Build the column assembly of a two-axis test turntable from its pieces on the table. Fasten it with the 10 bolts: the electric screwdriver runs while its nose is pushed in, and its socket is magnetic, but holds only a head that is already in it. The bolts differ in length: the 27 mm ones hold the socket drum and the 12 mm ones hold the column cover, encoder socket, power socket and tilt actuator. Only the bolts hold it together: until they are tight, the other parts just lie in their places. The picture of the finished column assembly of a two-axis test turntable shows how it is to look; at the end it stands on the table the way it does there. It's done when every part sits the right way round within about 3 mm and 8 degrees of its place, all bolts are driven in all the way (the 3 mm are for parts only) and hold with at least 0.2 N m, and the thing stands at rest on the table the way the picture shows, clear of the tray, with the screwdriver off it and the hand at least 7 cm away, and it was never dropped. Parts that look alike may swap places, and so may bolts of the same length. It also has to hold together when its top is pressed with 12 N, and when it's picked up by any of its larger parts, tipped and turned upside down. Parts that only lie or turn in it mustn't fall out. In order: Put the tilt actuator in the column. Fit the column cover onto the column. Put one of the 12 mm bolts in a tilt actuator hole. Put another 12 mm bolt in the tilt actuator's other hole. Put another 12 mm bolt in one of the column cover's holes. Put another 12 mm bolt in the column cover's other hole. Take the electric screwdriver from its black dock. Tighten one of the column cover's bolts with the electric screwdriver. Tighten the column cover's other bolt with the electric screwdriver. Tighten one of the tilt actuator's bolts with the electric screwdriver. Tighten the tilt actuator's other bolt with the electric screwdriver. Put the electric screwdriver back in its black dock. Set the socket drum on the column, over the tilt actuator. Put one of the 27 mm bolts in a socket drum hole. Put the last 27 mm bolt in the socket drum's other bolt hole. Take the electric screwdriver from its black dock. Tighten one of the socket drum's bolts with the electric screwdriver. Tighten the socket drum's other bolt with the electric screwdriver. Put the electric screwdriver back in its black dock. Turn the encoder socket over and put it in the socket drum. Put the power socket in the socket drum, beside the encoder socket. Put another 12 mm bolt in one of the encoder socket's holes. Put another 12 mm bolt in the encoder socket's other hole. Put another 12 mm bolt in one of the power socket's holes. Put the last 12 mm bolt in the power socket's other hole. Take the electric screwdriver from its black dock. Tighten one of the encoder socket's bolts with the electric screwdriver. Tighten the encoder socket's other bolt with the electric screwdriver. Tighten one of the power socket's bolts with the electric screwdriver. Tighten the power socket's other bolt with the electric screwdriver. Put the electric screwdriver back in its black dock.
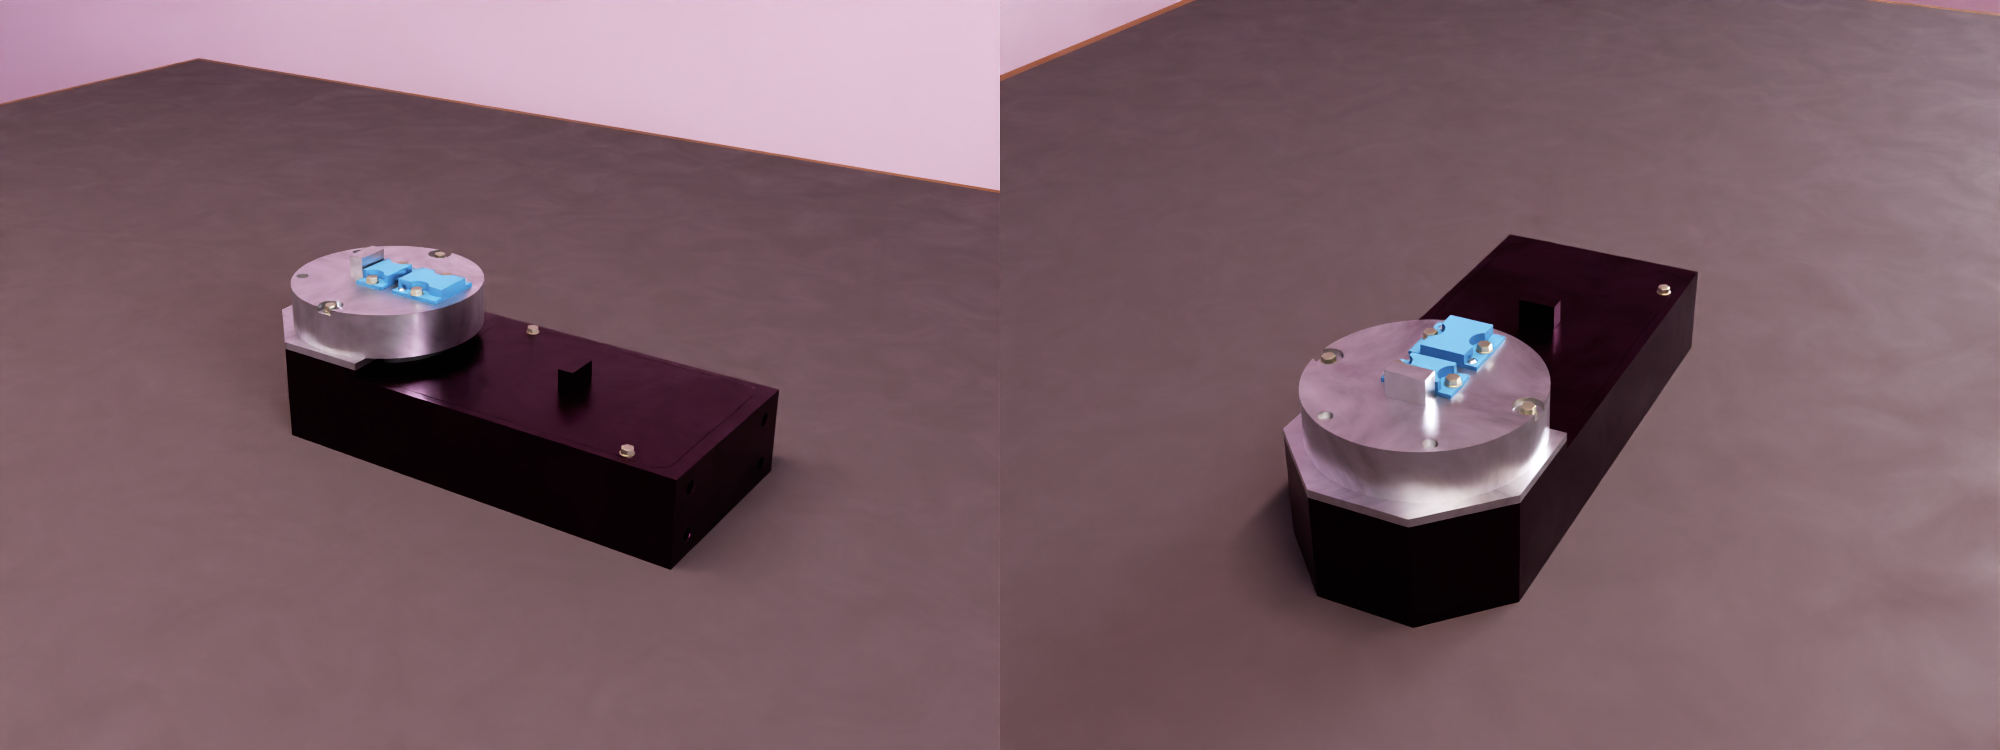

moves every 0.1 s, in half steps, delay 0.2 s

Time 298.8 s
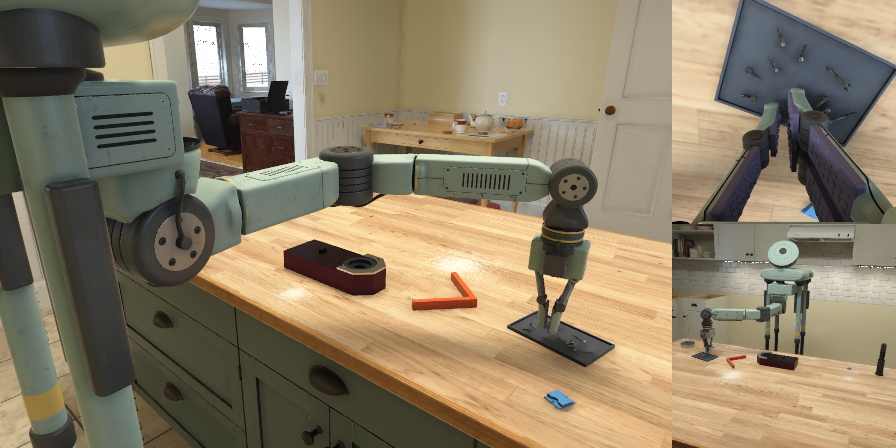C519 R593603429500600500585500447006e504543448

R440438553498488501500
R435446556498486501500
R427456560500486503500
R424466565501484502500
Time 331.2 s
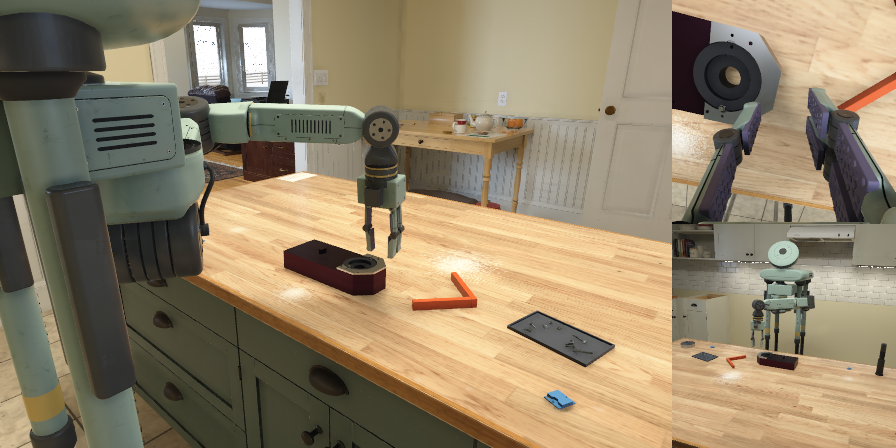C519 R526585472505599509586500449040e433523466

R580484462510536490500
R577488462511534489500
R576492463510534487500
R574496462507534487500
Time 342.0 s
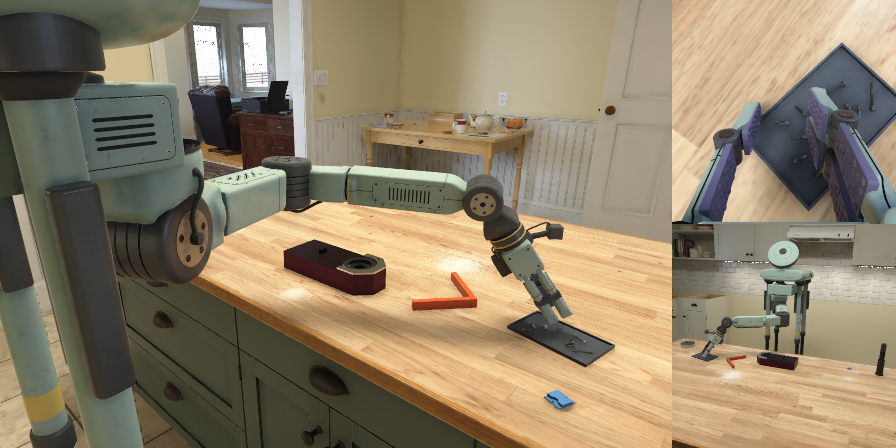C519 R601605442557582491485500401040e477551464

R500506497
R499504498
R497502500
R496500501
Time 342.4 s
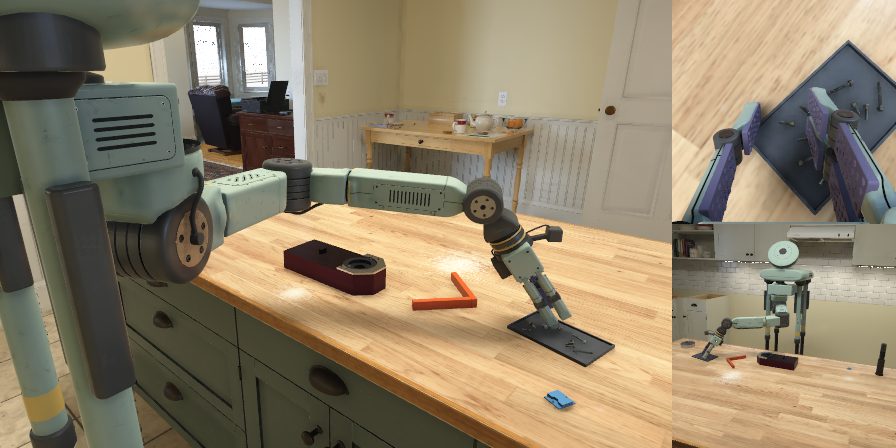C519 R601606442557582491485500401040e477551464

R496500501
R496500501
R496500501
R496500501
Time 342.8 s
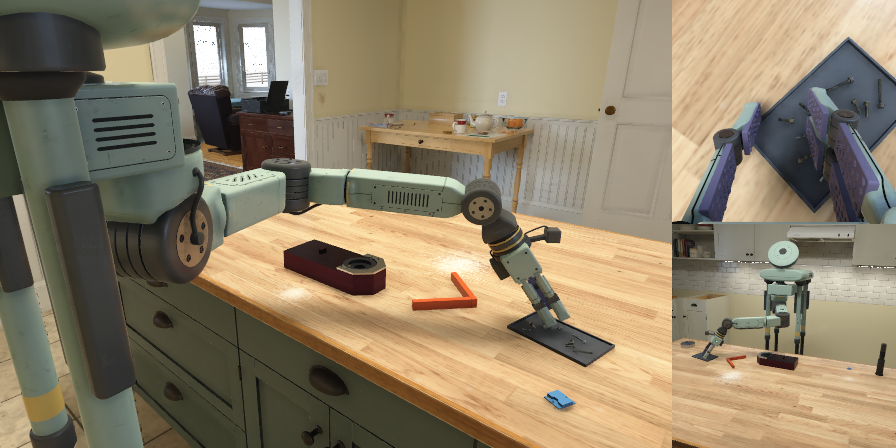C519 R600606442557582491485500401040e477551464

R496500501
R497498500
R502494499
R503488500
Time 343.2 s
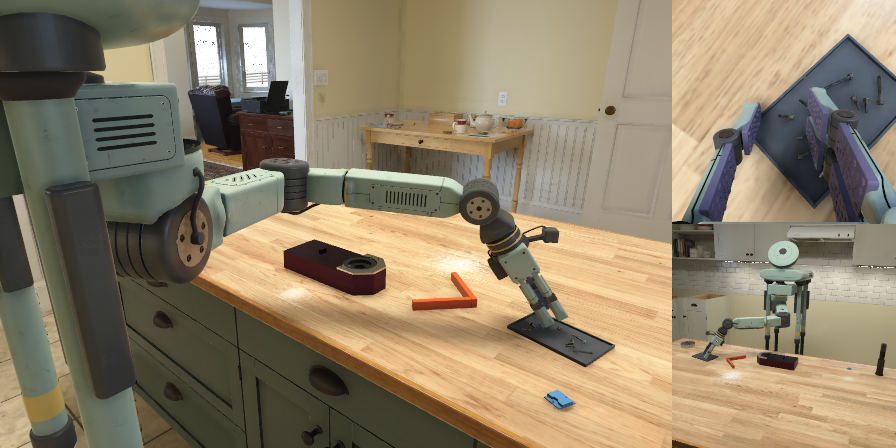C519 R599606442557582491485500401040e476551465

R503484500
R500488500
R500494500
hold
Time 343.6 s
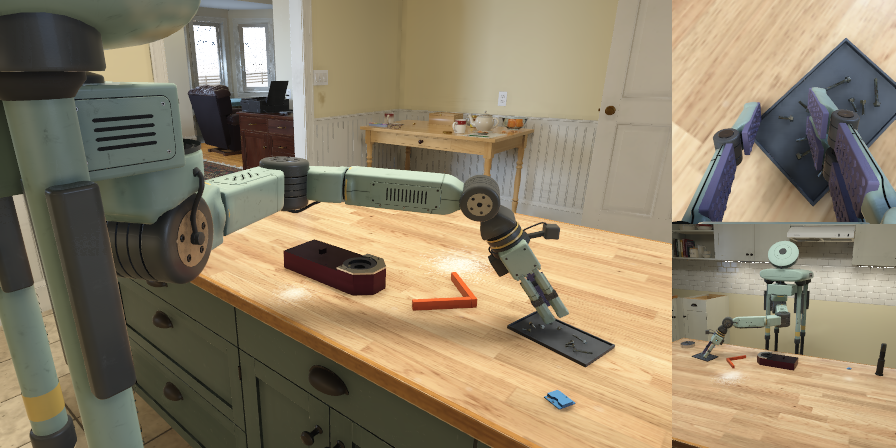C519 R600603442557582491485500401040e476550465

hold
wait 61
R502494499500504500500
R503488498500508500500
R506486495500514500500
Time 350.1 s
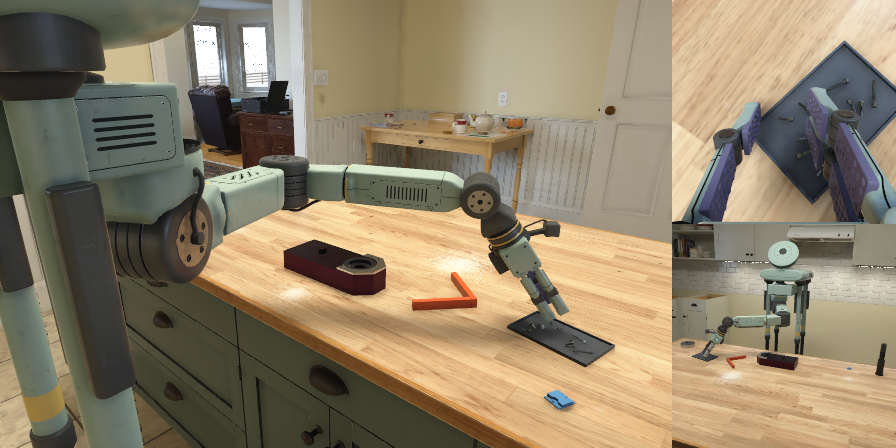C519 R600603442557582491485500401040e476550465

R508490491500520500500
R513496490500526500500
R514498489500530500500
R513500490500528500500
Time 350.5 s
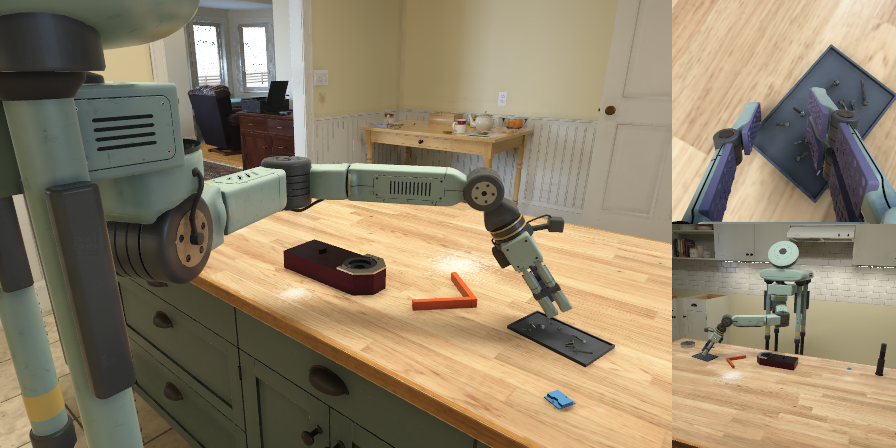C519 R601601441555582485473500404040e477550464

R509502493500522500500
R508502494500516500500
R505500496500510500500
R503502498500506500500
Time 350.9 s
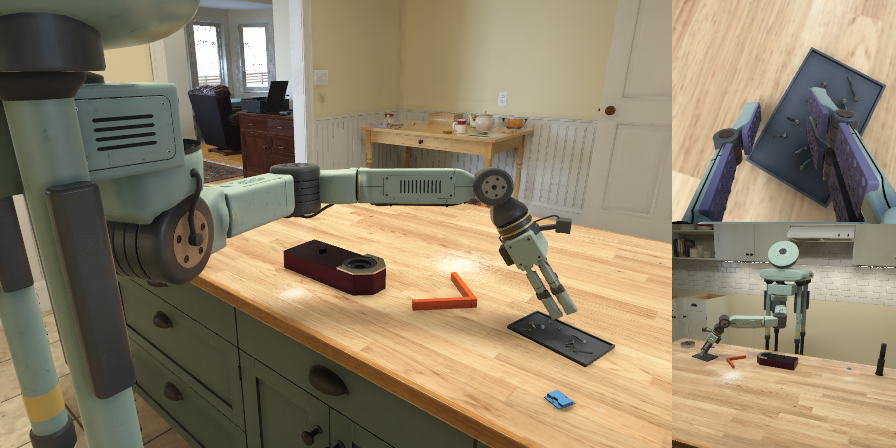C519 R603601439551582474455500410040e481553462

R500502497500504500500
hold
R500500500
hold
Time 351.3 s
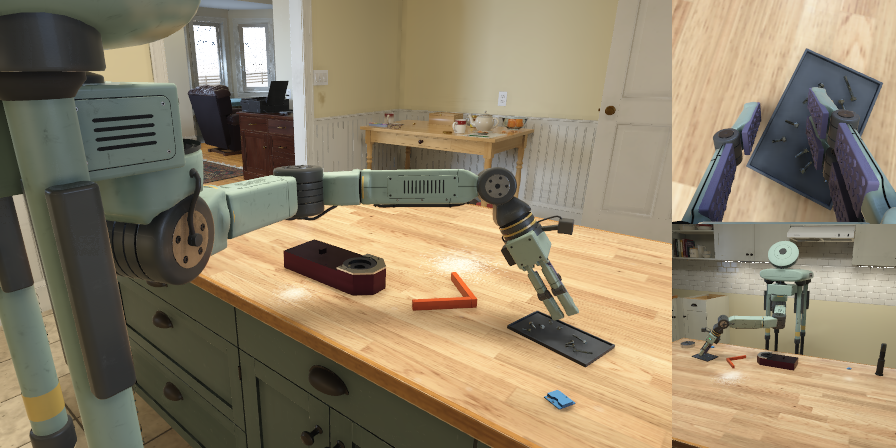C519 R604601439550582472452500413040e483554462

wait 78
R504504505
R507508512
R508512517
R508512517
R508512517
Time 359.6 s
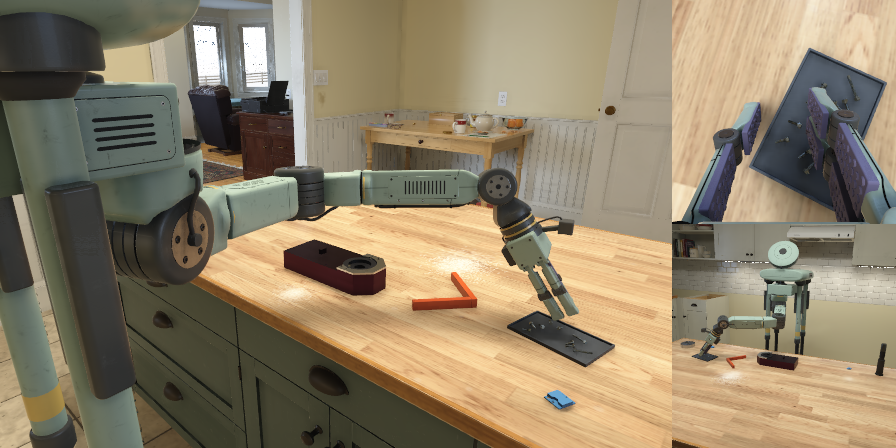C519 R605602440550582472452500413040e484555461

R508512517
R507512512
R504510505
R500506500
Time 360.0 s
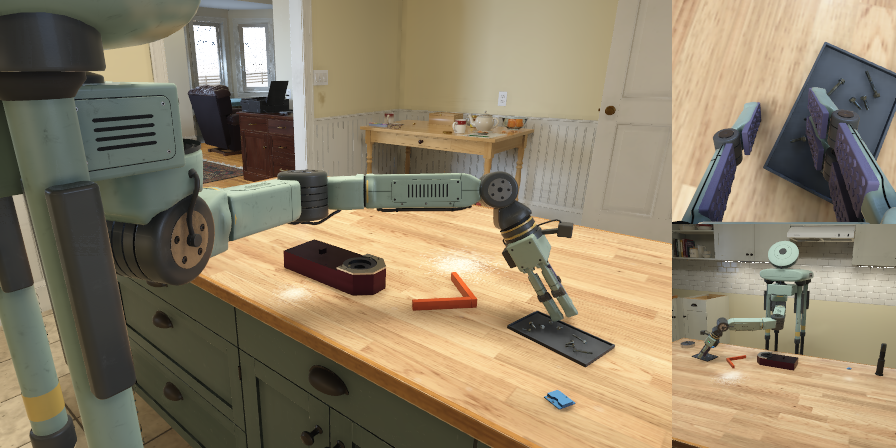C519 R606605444550582472452500413040e486556460

R497504500
hold
R498502501
R497500502
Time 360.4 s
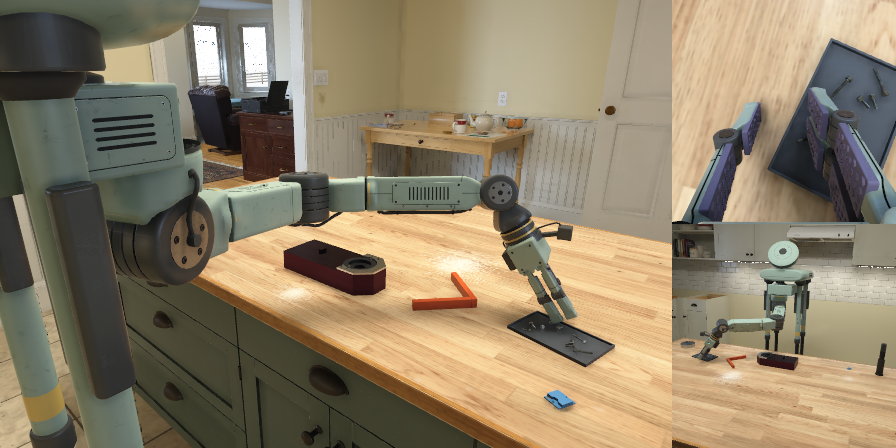C519 R606606444550582472452500412040e485557460

hold
R497500502
R497500502
R495500504
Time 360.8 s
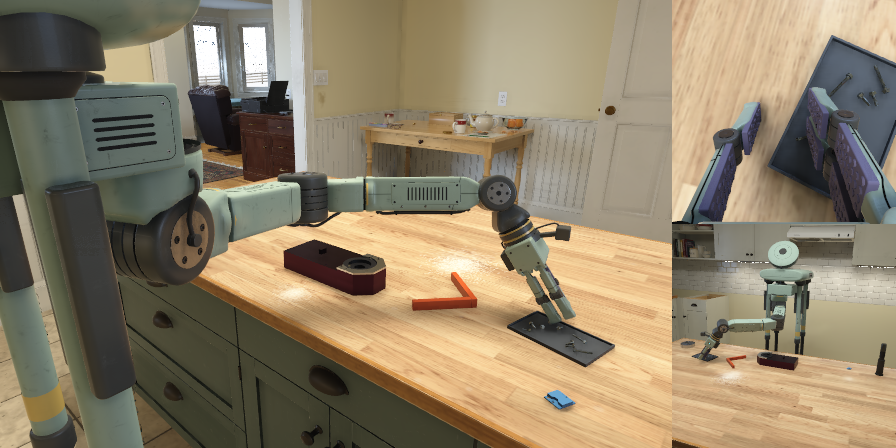C519 R606606444550582472452500412040e485557460

R494498502
R494500502
R497500502
R497500502
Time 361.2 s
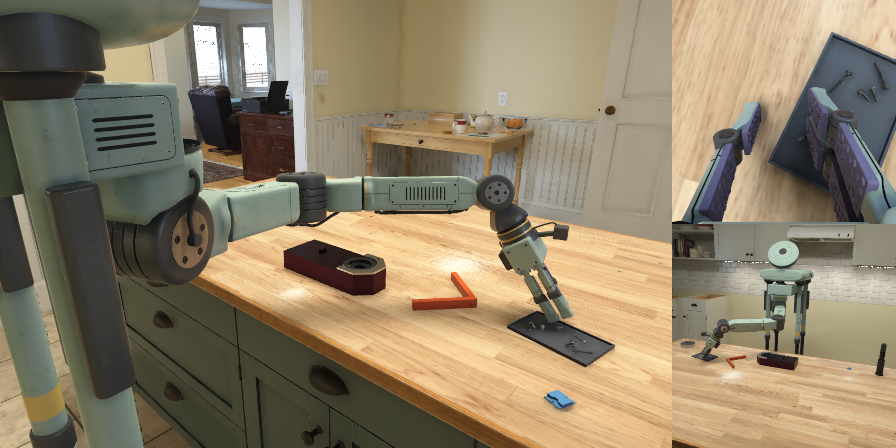C519 R605606445550582472452500412040e484557461

R497500502
R497498502
R500496500
R503490498
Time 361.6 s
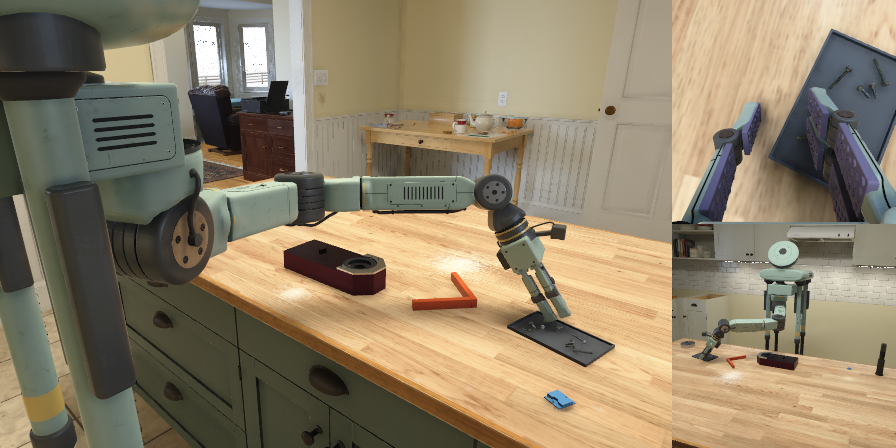C519 R604606445550582472452500412040e483557461

R503484498
R502486499
hold
hold
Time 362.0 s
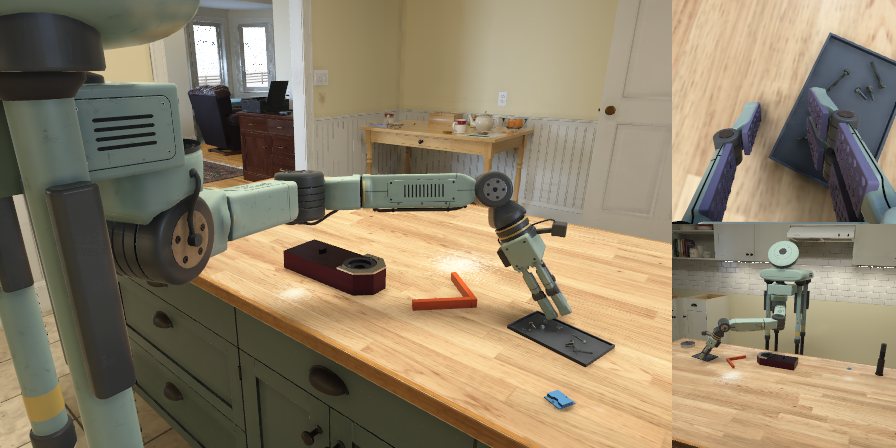C519 R605604445550582472452500412040e483556461

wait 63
R499496498501498502500
R498490497502492503500
R498488494505484509500
R497490490507474515500
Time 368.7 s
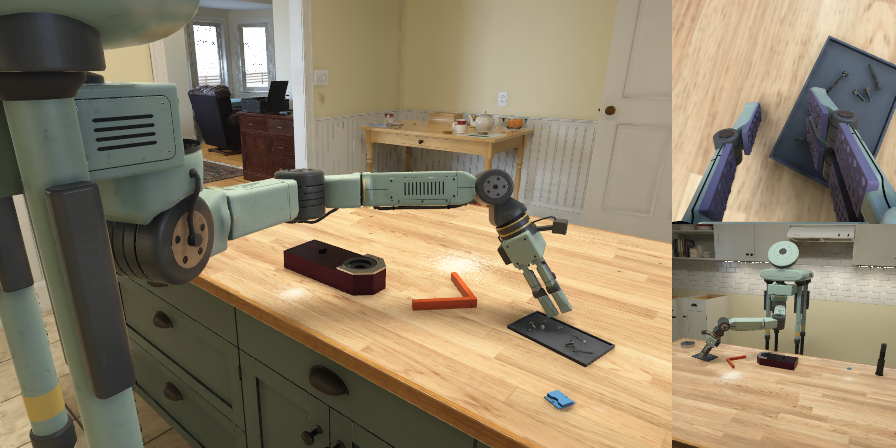C519 R605603445550582473453500412040e483554461

R496492485508466519500
R493494485509458524500
R494496482505454526500
R495498481504450530500
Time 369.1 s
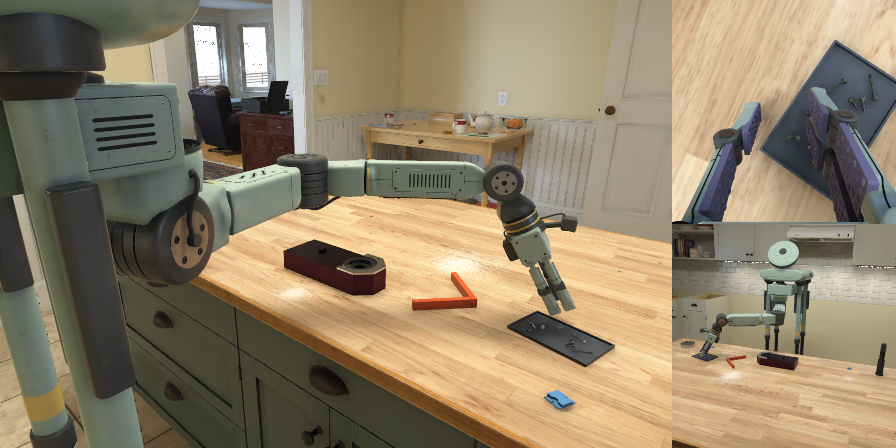C519 R604601443546588485468500405040e486547461

R495500481502448532500
R495498481499448531500
R495500484496450531500
R496500485494454528500
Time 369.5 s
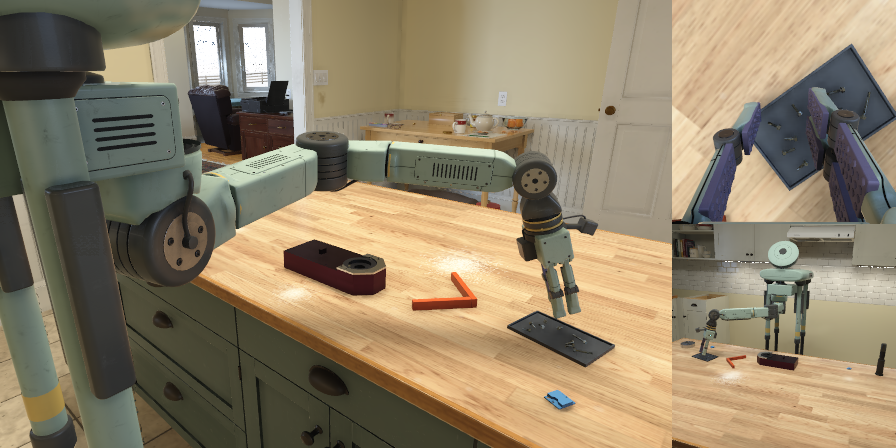C519 R603601439526597502508500400040e499536452

R497502487493460523500
R497502490492466519500
R497504492494476515500
R498504494497484510500
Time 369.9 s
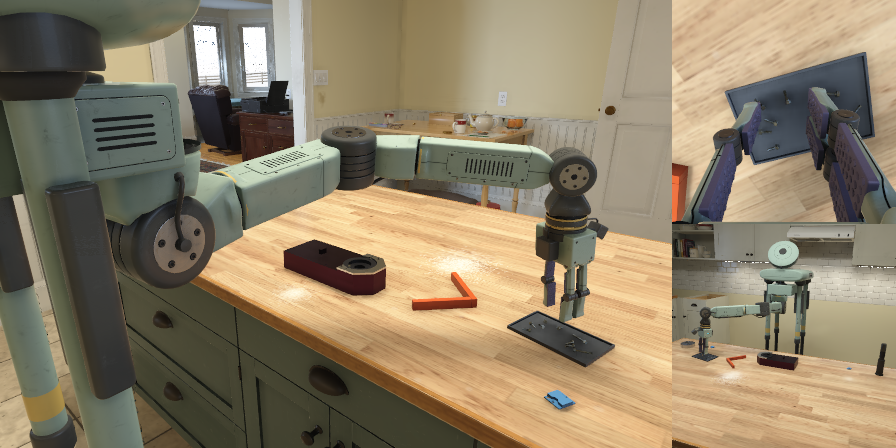C519 R602601436507600503539500408040e509536444

R499506498498490504500
R500506500
R498506501498498501500
hold
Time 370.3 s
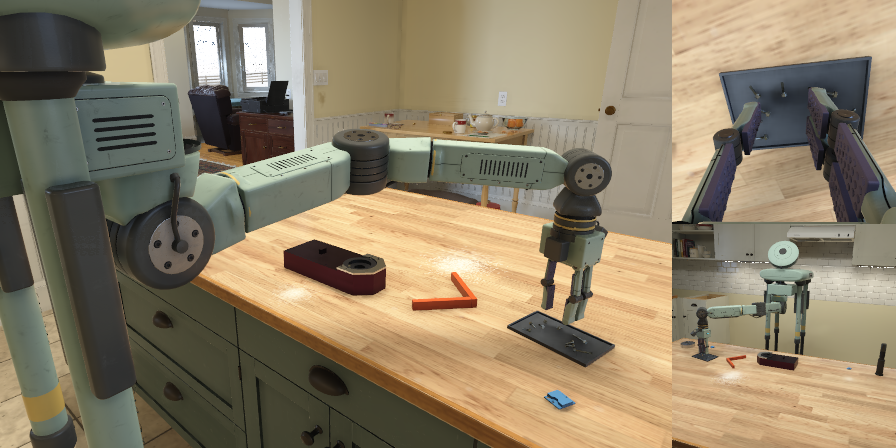C519 R601602435500600500549500413040e511537442

R500500500
hold
hold
hold
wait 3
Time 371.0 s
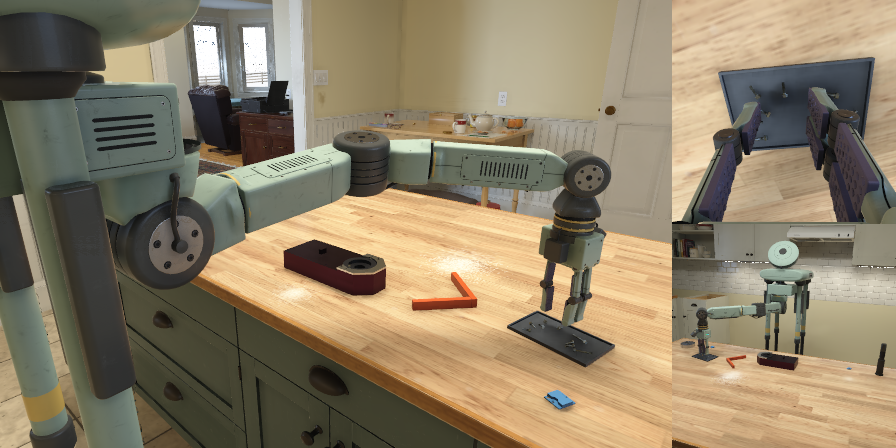C519 R601602435500600500549500413040e511537442

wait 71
R500502500500500500471
R500510500
R500516500500502500500
R500518500
R500516497
R499518498500502500500
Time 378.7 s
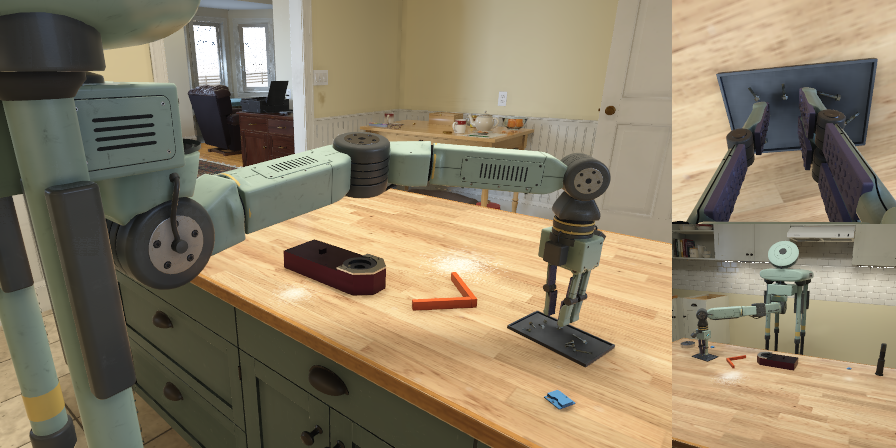C519 R601604435500600500549500413016e511538442

R499518498
R500516500
R500512500
R500510500
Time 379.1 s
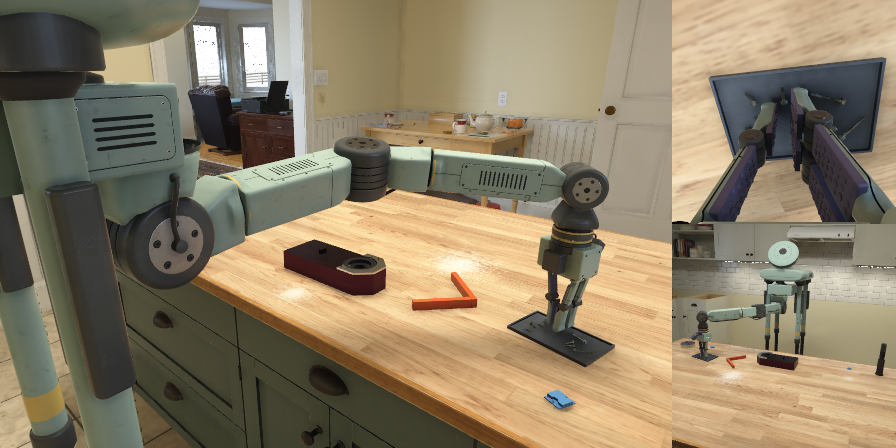C519 R601608435500600500548500412011e511540442

R500508500
hold
hold
R500500500500500500494
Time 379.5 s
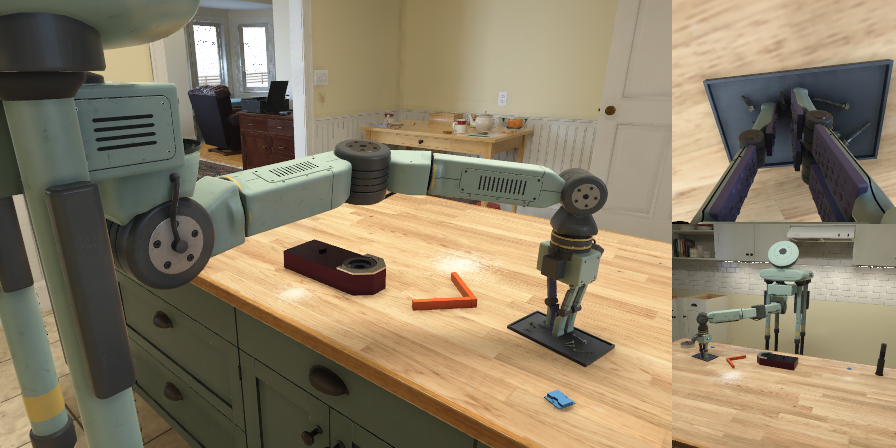C519 R601610435500600500548500412011e511541442

R500500500500500500489
hold
hold
hold
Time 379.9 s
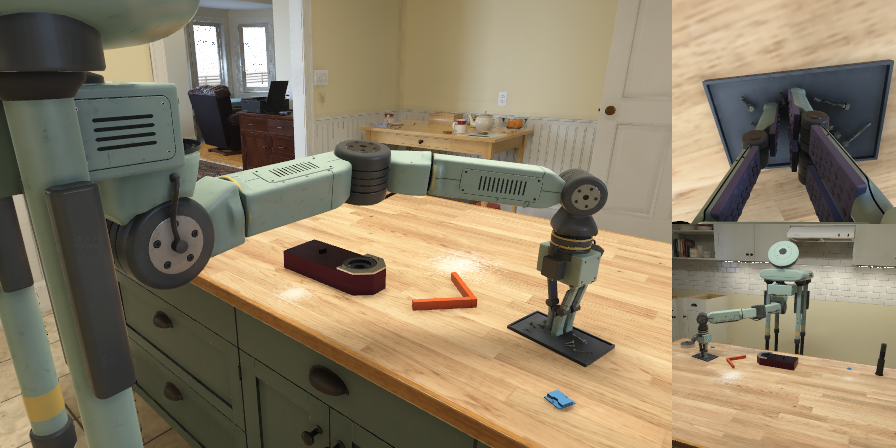C519 R601610435500600500548500412007e511541442

hold
hold
hold
hold
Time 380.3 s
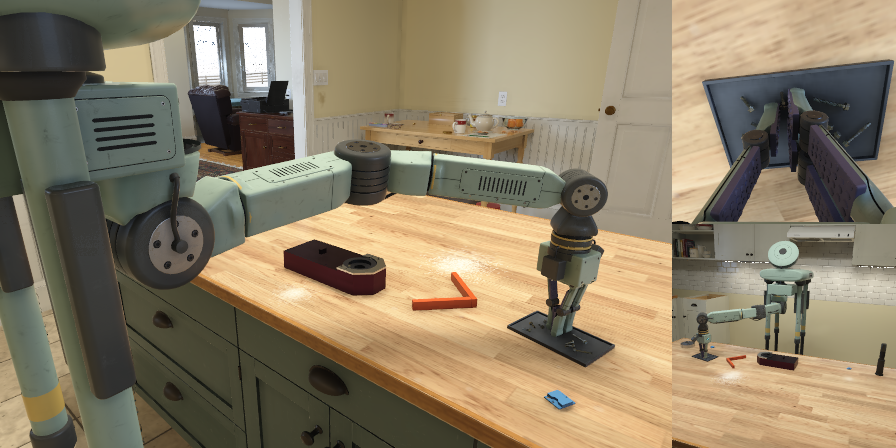C519 R601610435500600500548500412006e511541442

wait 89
R498494501
R495482504500498500500
R487468510500492500500
R476456519500484500500
R463450527500478500500
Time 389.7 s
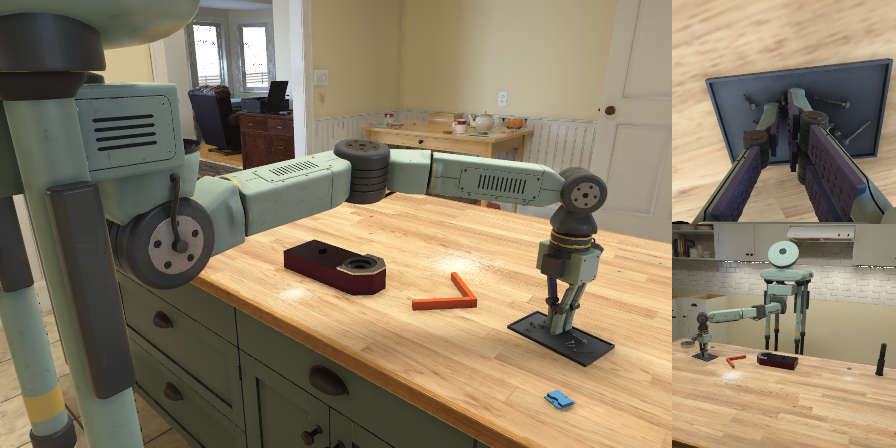C519 R600607435500600500549500413006e510539443

R452444536500472500500
R442438543500464500500
R439436545498460501500
R434440549500458503500
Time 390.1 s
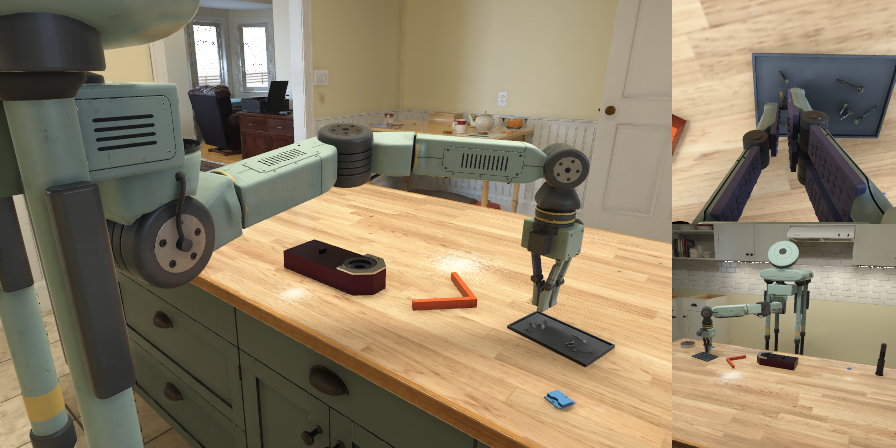C519 R594598440501600500561500421006e503533449

R430448550500456503500e435472534
R427456553498454501500
R425468557498452501500
R422480559498450501500
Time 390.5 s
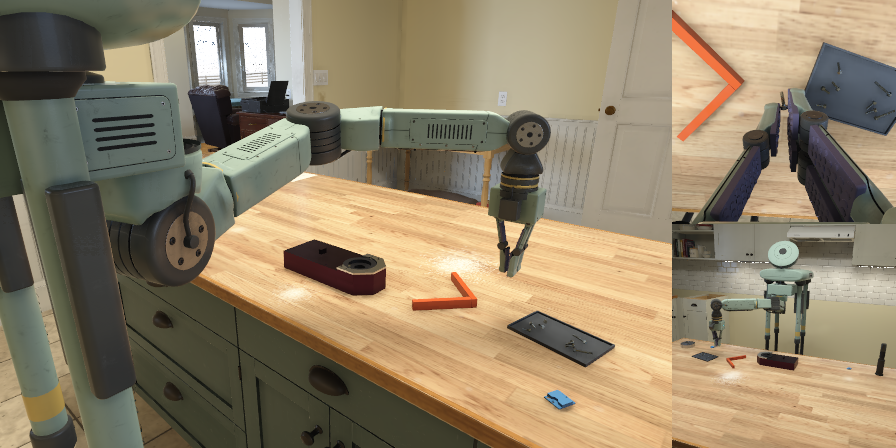C519 R580586450500600501582500443006e489526456

R417490563500448503500
R418498564498450501500
R418502564500450500500
R417506566500448500500
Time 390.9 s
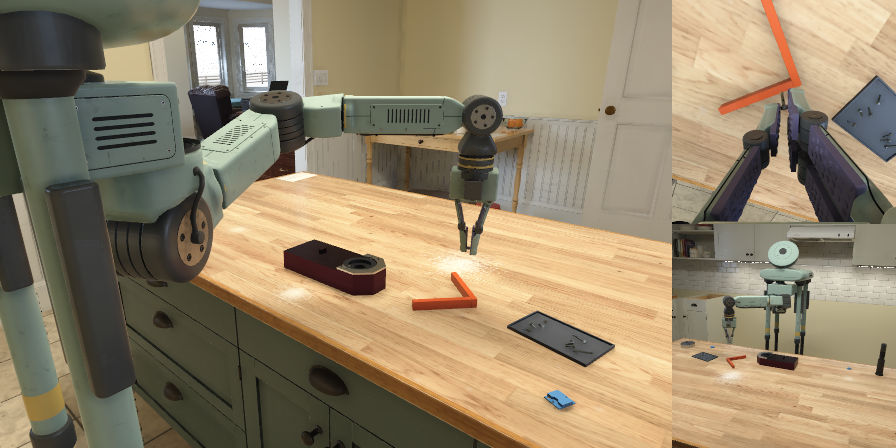C519 R561580464500600500598500480006e469521463

R420510563500450503500
R420516563500450503500
R421522562500450500500
R425528559500452500500
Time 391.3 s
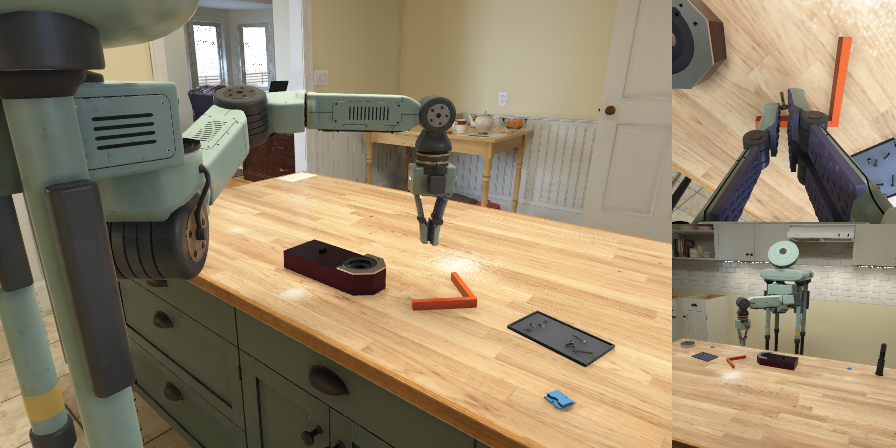C519 R544582478500600500599500517006e453519466

R429534556500454500500
R439536548500460500500
R451532538500468500500
R469526525501478502500
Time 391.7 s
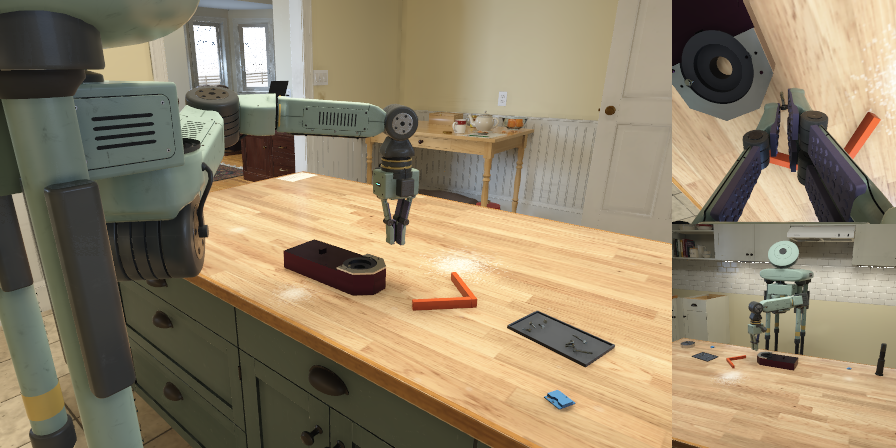C519 R530587489500600500589500546006e443520466

R484520512501488502500
R491516505
R496512501500498500500
hold
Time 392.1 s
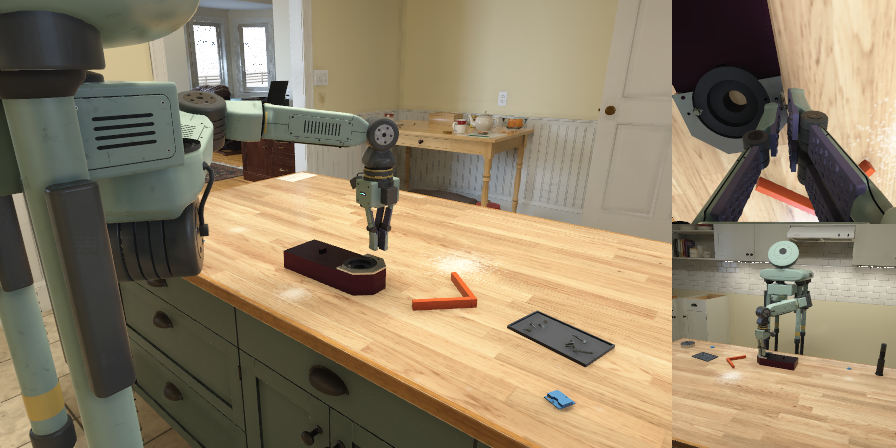C519 R523594495500600500579500561006e437522466

R500502500
hold
hold
hold
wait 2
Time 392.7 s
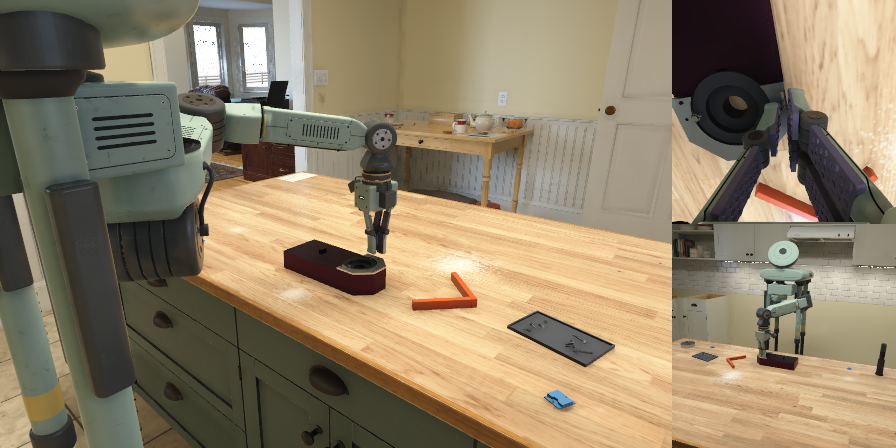C519 R522595495500600500579500561006e437523466

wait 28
R500502500
R502506499
R500510497
R500512497
R499508498
hold
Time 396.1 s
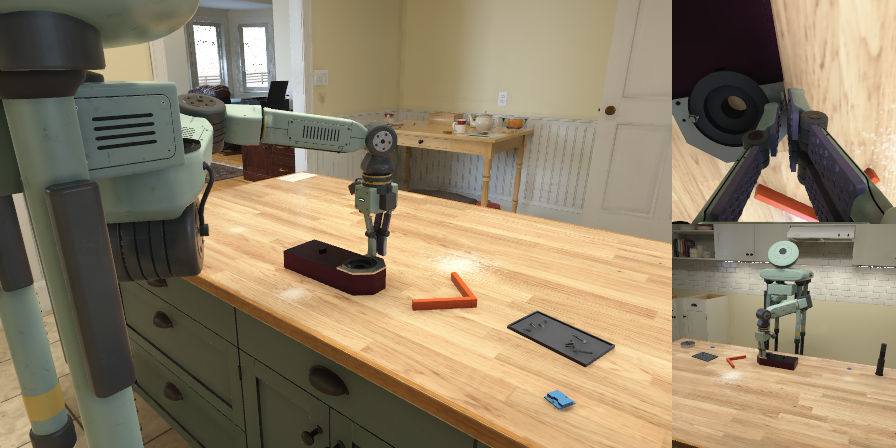C519 R522596494500600500579500561006e437523467

R500500500500500500515
R500500500500500500506
hold
hold
